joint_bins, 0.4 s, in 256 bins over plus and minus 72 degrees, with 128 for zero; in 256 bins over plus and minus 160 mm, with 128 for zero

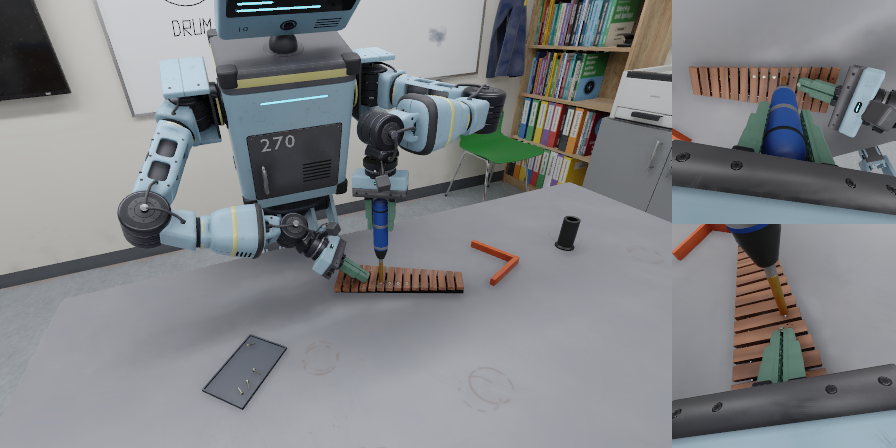R joints 80 27 -105 111 4 -36 -117, 404 66 43, 41 71 -58, 87 -50 0, 2. L joints 104 31 -85 111 84 -93 45, 432 101 195, 0 0 -100, -57 -82 0, 34. Torso joints 449. Base. Camera 1058 -186 585, -84 25 -49, 32 95 -7

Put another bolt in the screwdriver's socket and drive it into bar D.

128 128 128 128 128 128 128 0 127 128 127 128 127 129 128 46 128 128 128 128
